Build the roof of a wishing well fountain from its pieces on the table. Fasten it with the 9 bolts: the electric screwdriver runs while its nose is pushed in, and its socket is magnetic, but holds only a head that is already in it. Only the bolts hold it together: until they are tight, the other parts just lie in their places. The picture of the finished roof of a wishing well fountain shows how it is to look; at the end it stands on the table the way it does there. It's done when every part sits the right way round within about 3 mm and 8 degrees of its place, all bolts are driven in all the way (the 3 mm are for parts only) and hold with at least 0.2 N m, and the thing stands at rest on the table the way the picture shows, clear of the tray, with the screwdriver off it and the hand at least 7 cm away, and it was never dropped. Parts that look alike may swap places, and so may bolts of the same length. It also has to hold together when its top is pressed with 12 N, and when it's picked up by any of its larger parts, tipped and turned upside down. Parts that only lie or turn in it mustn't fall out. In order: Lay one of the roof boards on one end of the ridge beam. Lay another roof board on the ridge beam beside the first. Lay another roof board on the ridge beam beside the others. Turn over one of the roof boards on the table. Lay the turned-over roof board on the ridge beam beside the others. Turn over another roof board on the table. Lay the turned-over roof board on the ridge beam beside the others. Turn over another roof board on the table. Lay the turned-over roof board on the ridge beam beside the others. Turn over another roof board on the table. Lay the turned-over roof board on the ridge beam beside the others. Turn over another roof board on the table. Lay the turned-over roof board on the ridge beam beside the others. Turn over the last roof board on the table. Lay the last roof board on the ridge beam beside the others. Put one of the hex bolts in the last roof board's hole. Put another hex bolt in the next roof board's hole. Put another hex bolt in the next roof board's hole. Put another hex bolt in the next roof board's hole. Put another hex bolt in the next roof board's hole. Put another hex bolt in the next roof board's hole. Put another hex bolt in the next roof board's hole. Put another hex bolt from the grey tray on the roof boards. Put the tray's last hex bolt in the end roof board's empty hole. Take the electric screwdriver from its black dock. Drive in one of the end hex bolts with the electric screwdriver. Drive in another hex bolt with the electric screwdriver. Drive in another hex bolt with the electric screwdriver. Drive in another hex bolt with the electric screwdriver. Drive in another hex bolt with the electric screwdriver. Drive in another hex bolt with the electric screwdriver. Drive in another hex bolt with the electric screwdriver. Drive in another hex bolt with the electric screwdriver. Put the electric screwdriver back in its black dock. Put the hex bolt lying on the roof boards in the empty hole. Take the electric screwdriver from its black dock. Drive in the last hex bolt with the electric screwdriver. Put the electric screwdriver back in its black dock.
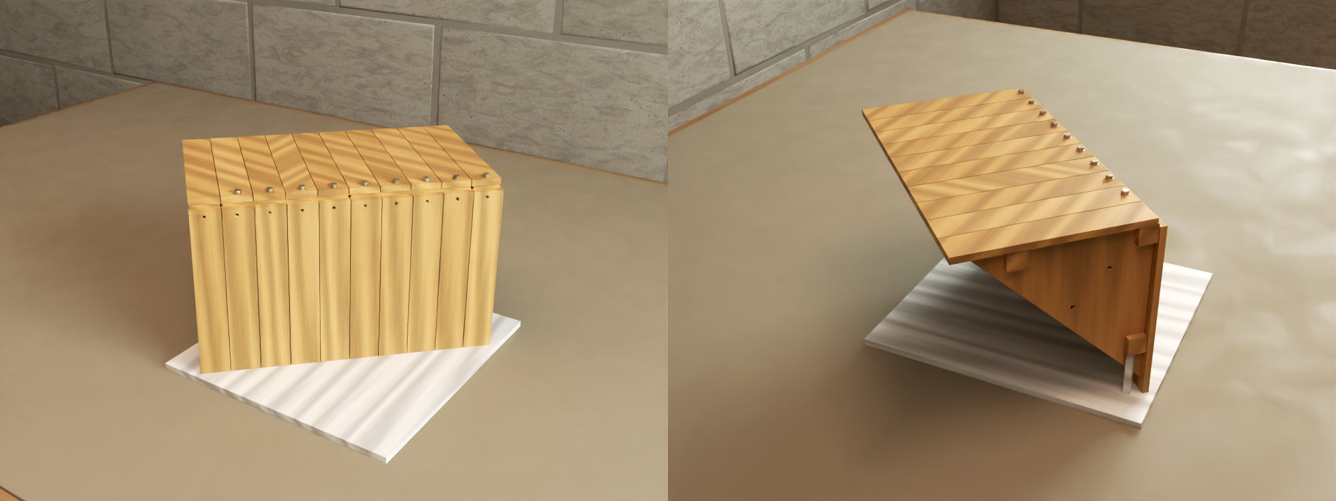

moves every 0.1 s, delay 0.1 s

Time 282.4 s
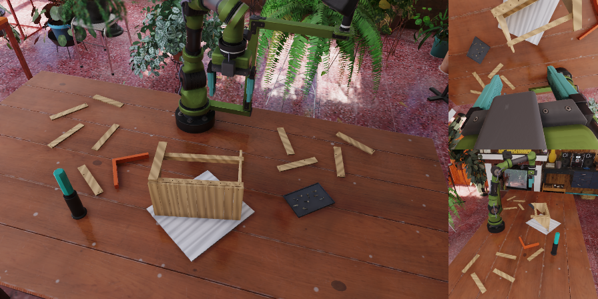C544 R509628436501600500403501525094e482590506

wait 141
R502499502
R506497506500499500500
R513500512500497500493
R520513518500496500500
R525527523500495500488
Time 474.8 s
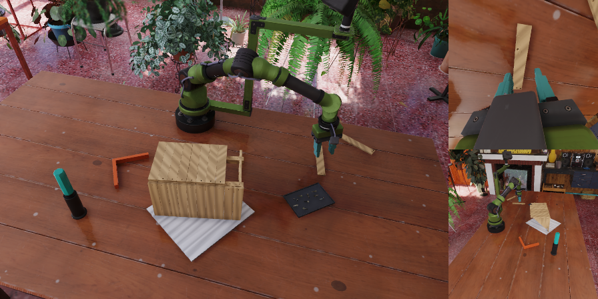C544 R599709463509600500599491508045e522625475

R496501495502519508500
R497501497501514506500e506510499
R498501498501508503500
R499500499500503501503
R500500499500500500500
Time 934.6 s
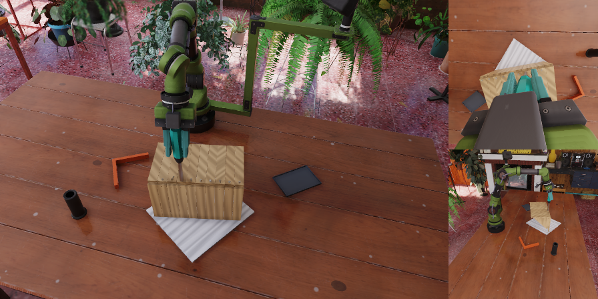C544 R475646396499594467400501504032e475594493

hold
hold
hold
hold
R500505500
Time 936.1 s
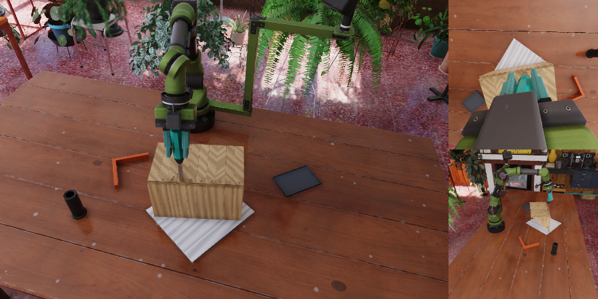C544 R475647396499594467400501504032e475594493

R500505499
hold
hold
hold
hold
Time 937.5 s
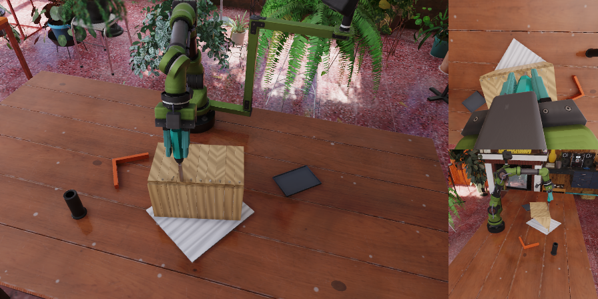C544 R475646396499594467400501504032e475594493

R500497500
R500495500
R500489500
R500479500
R505481498
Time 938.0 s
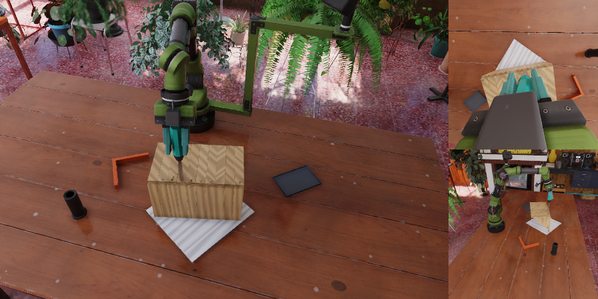C544 R475641396499594466400501504032e475594493

R513490495
R517496494
R514497495
R509498497
hold
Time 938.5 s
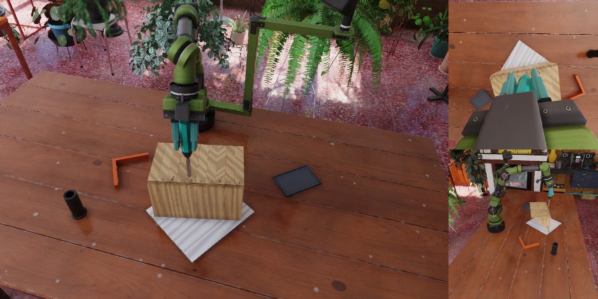C544 R482638394499594466400501504032e477595490

hold
hold
hold
hold
hold
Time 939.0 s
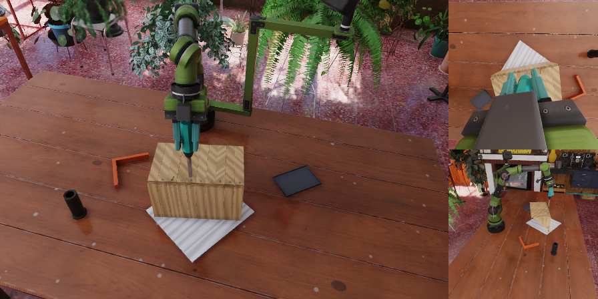C544 R482638394499594466400501504032e477595490

hold
hold
hold
hold
hold
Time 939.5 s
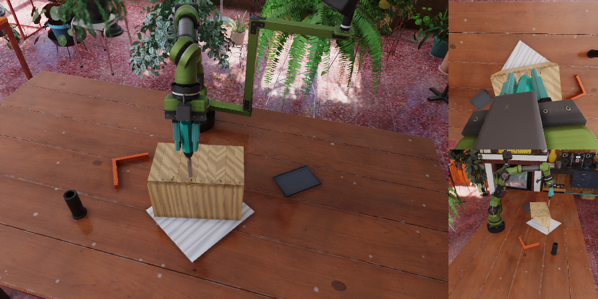C544 R482638394499594466400501504032e477595490

hold
hold
hold
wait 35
R500502502
R500506506
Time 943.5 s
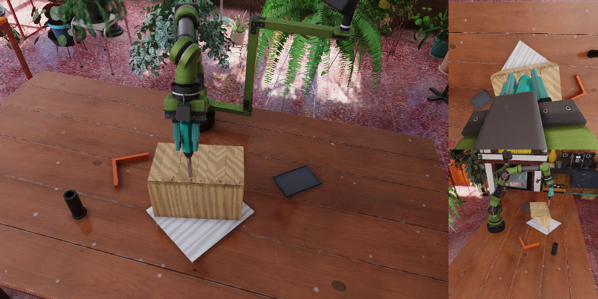C544 R482639394499594466400501504032e477595491

R500508507
R500508505
R500507502
R500505501
R500503500
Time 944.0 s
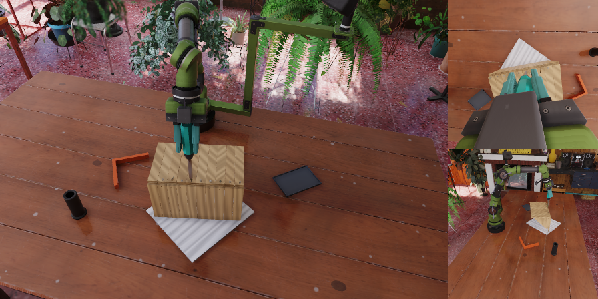C544 R482643396499594466400501504032e477594493

R500502500
R500502500
R500502501
R500502500
R500502499
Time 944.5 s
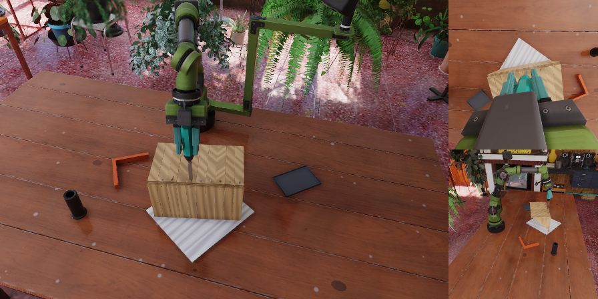C544 R482644396500594466400501504032e477594493

hold
R500502499
R500503499
R500504499
R500505499
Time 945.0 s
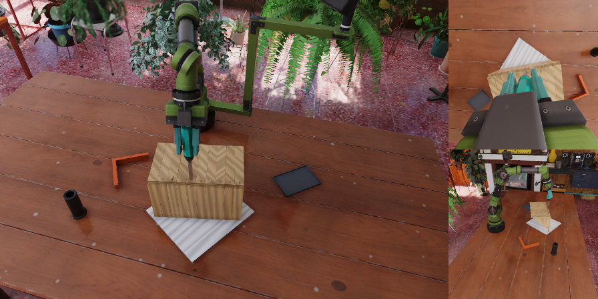C544 R482644396500594466400501504032e477594493

R500506499
R500506500500500500500
R499507500
hold
R500505500
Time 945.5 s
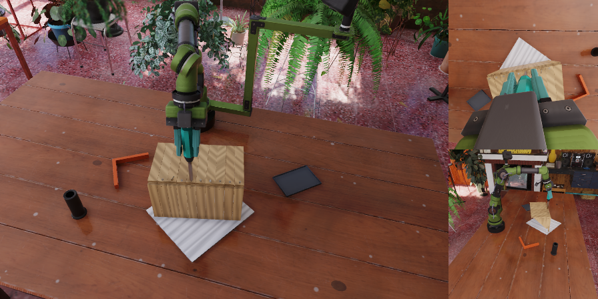C544 R482645396500594466400501504032e476594493

hold
hold
hold
R500505500
hold
